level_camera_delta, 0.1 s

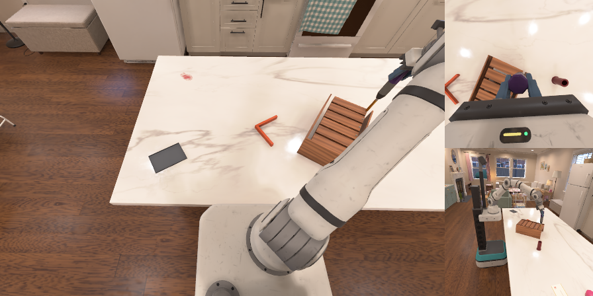R 642 460 598, 4 92 38, 100 0 -9, 30. Base. Head 0 58. Camera 759, 0 85 53, 100 0 0

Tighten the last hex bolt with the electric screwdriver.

R500505499500500500470 B500500500
